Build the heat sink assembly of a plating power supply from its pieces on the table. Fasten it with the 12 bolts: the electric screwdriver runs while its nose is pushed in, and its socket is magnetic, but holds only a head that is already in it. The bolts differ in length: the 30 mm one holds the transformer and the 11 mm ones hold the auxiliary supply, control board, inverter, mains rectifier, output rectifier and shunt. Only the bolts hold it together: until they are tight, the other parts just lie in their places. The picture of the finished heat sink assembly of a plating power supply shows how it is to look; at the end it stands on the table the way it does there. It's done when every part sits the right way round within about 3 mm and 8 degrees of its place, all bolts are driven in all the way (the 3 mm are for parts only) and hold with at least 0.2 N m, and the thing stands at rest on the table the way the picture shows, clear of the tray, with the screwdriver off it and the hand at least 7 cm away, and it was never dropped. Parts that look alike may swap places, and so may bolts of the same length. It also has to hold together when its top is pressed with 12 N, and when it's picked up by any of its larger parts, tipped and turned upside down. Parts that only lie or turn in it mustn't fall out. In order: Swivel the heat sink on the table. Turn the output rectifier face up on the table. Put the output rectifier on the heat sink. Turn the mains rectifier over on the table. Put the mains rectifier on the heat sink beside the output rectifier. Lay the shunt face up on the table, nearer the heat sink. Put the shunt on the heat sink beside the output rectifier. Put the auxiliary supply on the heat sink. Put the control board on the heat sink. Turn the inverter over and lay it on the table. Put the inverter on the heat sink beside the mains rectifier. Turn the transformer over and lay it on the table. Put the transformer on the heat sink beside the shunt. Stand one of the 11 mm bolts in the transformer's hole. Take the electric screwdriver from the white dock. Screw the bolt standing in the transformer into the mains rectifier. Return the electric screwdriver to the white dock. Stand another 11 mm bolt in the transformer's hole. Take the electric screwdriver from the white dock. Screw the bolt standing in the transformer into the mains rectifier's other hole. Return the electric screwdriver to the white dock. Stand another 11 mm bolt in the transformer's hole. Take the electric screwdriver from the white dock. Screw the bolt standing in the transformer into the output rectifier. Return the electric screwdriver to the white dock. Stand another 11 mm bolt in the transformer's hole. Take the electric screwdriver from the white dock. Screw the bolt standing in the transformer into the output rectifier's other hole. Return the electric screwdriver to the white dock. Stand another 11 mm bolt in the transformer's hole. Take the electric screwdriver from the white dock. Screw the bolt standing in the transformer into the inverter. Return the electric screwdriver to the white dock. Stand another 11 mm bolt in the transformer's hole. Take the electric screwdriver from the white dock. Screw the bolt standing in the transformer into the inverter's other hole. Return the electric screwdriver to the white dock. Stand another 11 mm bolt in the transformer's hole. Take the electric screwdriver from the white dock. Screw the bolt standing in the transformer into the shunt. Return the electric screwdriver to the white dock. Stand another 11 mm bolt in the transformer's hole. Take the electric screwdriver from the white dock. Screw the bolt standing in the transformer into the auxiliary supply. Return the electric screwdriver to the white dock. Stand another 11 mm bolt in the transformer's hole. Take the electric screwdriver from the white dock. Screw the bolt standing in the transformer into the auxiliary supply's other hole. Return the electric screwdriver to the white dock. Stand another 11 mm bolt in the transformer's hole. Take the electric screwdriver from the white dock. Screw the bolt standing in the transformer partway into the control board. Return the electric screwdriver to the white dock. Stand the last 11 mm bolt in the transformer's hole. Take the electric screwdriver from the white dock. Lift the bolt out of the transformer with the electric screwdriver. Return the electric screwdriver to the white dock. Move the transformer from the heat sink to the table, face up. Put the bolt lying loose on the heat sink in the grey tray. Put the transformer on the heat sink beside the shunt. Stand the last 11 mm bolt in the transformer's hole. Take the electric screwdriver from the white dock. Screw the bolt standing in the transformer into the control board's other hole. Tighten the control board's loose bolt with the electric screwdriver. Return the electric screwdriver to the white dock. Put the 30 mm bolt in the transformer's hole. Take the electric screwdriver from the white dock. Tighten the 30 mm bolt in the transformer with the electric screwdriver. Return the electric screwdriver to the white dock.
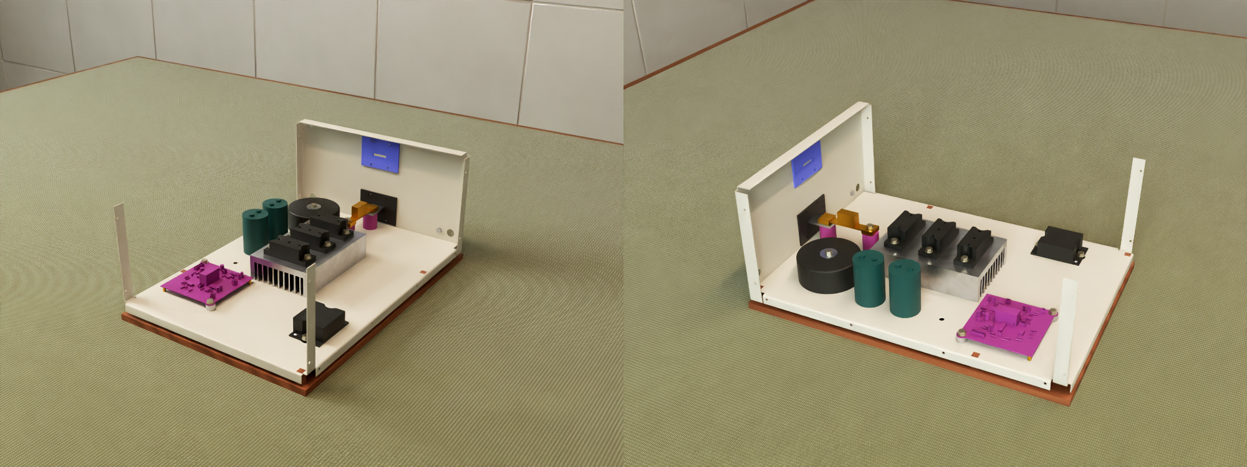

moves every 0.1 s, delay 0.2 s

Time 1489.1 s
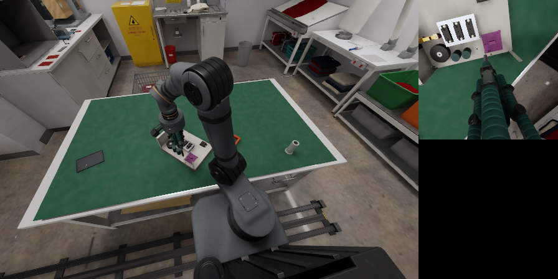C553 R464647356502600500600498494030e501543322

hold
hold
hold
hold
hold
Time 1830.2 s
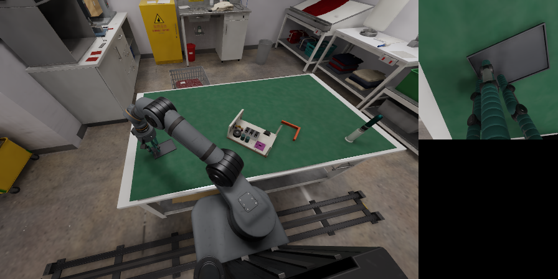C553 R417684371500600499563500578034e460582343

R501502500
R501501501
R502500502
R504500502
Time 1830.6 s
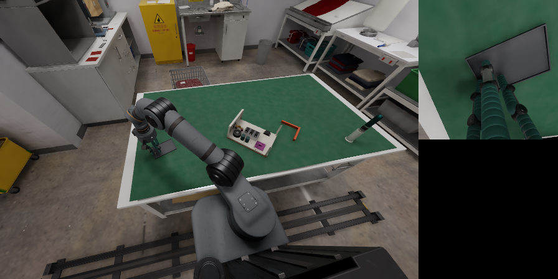C553 R418686371500600499563500578034e460583343

R504500502
R504500502
R504500502
R504500502
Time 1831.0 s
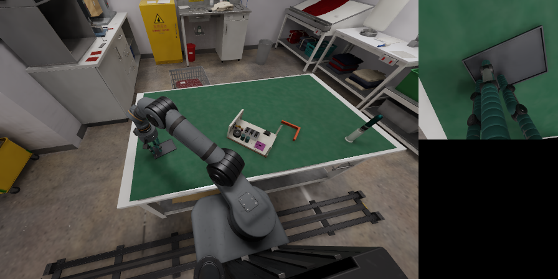C553 R419686372500600499563500578034e461583344

R504500502
R504499502
R503498502
R502498500
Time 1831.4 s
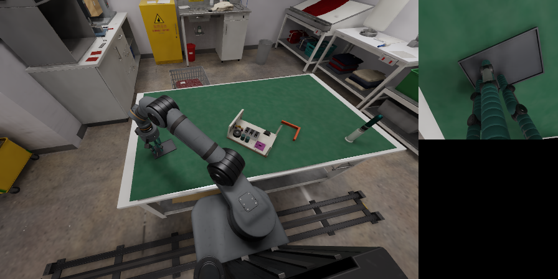C553 R421686373500600499563500578034e462582344

R500496497
R498494494
R497494492
R497495492
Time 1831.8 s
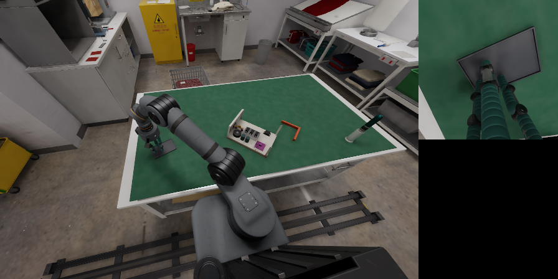C553 R422684373500600499563500578034e463581344

R497497495
R499499498
hold
hold
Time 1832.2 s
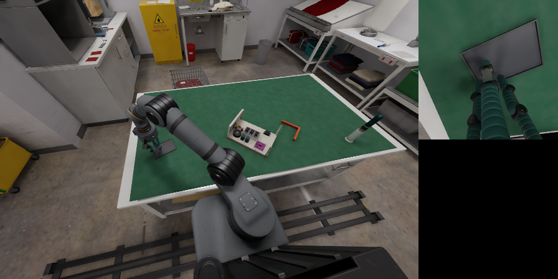C553 R420682370500600500563500578034e463579342

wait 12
R500500500500500500482
R500500499500501500500
R500501499500502500500
R499503499500503500500
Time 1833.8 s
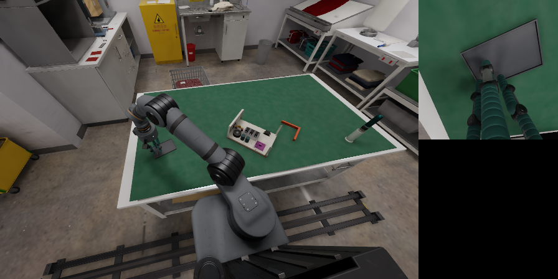C553 R420682370500600499563500578034e463579342

R499504499500504500500
R499505499500505500500
R499505498500505500500
R499504499500504500500
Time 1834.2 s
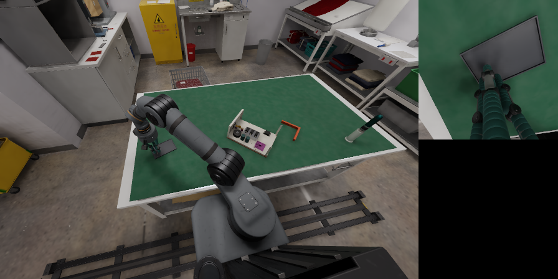C553 R420684369500600499567500574016e462579342

R499504499
R500504500
R500503500
R500502500
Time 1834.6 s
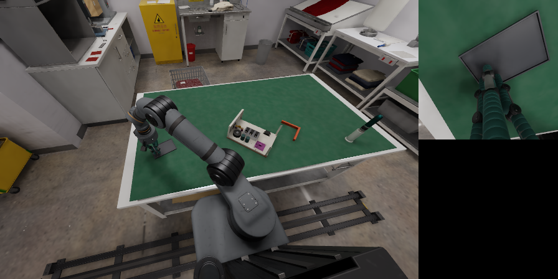C553 R420686369500600499570500571016e461580342

R500502500
R500502500
R500502500
R500502500
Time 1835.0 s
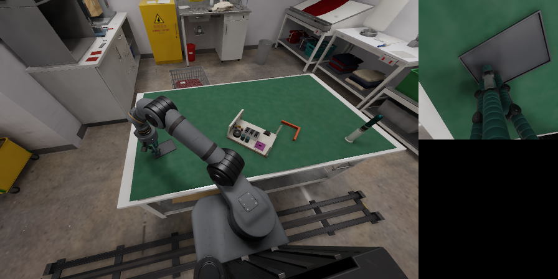C553 R420687369500600499570500571016e461581342

R500503500
hold
R500500500
hold
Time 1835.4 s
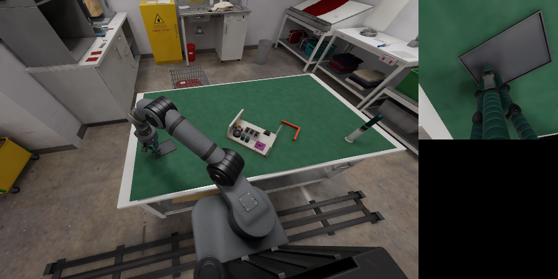C553 R419687369500600500570500571016e461582343

hold
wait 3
R500500500500500500484
hold
hold
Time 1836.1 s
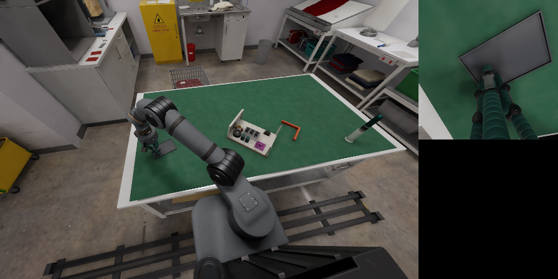C553 R420687369500600499570500571016e461581342

hold
hold
hold
hold
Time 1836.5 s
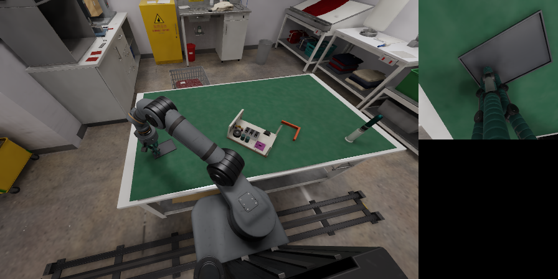C553 R420687369500600499570500571008e461581342

hold
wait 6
R501500500500500500514
R501500500500500500506
R500500500
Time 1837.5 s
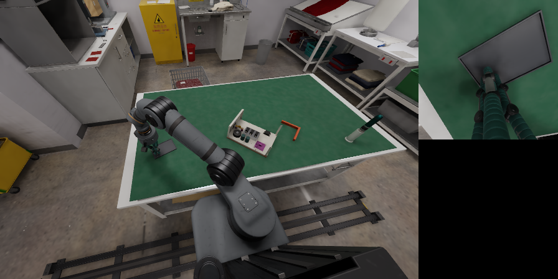C553 R420687369500600499570500571008e461581342

hold
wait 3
R500499500
R500498500
R500497500
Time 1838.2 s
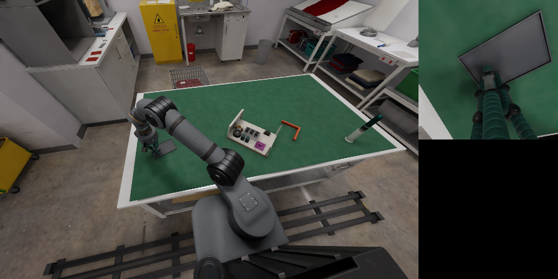C553 R420687369500600499570500571014e461581342

R500496500500500500520
R500495500
R500494500
R500494500
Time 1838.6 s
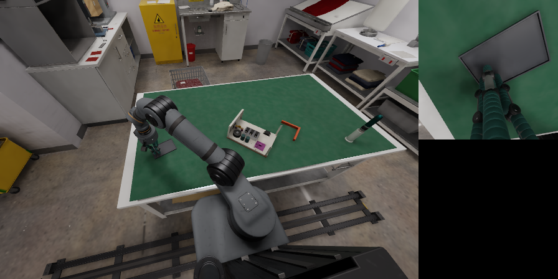C553 R420686369500600499570500571017e461581342

R499494500
R500495500
R500496500
hold
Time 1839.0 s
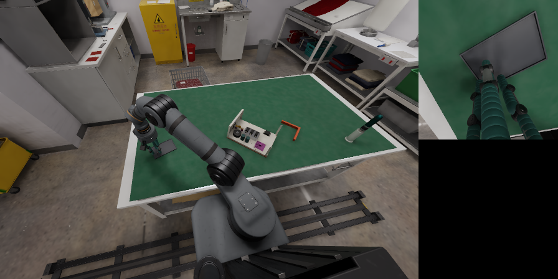C553 R420683369500600500570500571034e462579342

hold
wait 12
R500500500500500500482
R500501500
R500503499500501500500
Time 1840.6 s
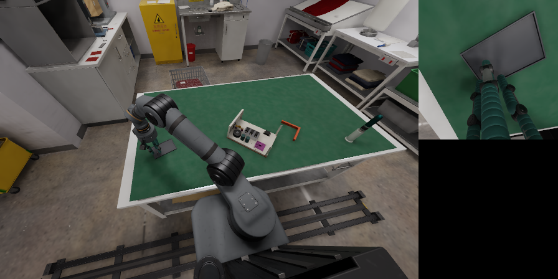C553 R420682369500600499570500571034e462579342

R500504499
R501505499
R501505499
R501505499
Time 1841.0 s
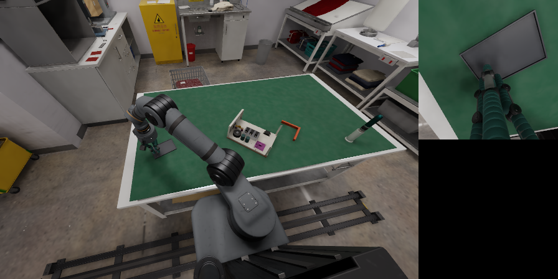C553 R420683369500600499571500571016e462579342

R500504500
R500504500500501500500
R500503500
R500502500
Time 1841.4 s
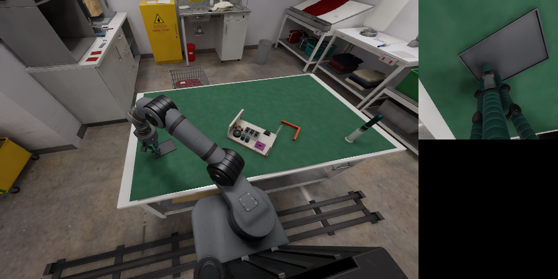C553 R420686368500600499571500571016e461580342

R500502500
R500502500
R500502500
R500502500
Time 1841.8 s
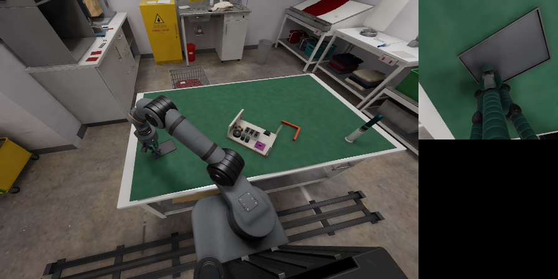C553 R420687368500600499571500570016e461581342

R500503501
hold
R500500500
hold
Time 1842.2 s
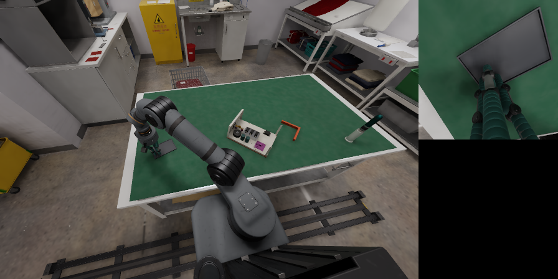C553 R420687369500600500571500570016e461581342

hold
hold
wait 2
R500500500500500500484
hold
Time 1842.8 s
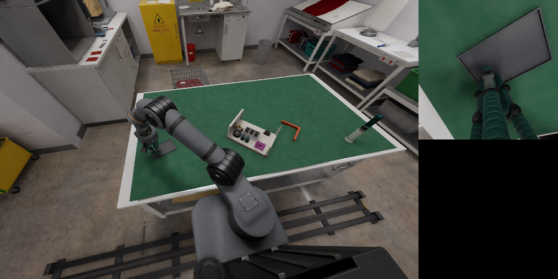C553 R420687368500600499571500570016e461581342

hold
hold
hold
hold
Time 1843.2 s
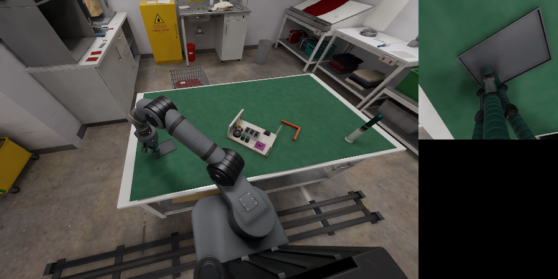C553 R420687368500600499571500570006e461581342

hold
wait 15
R500499500
R501495501
R502490501500502500500
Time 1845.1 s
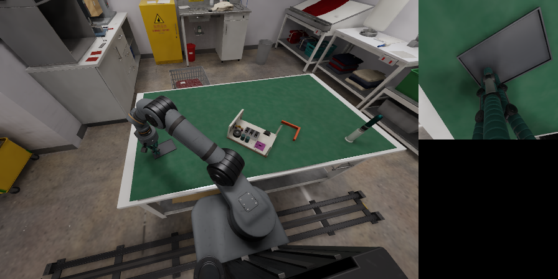C553 R420687368500600499571500570005e461581342

R504482502500507500500
R507474503500513500500
R512467506500519500500
R515462507499525499500
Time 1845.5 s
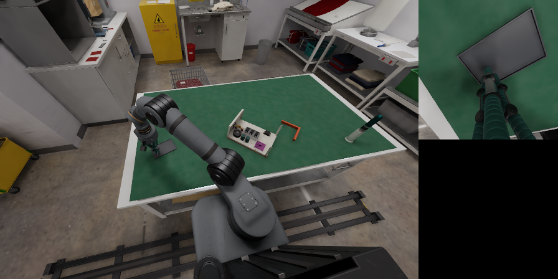C553 R421683369500600500575500567005e463578342

R516458508499528499500
R516457509500529499500
R516460509500528499500
R514464508500525499500
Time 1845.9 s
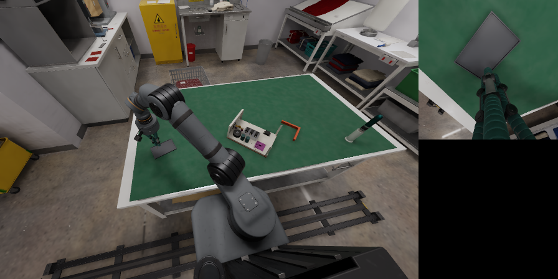C553 R427666372500600499593501537005e470568341

R510473506499520500500
R507483504500513500500
R504491502500507499500
hold
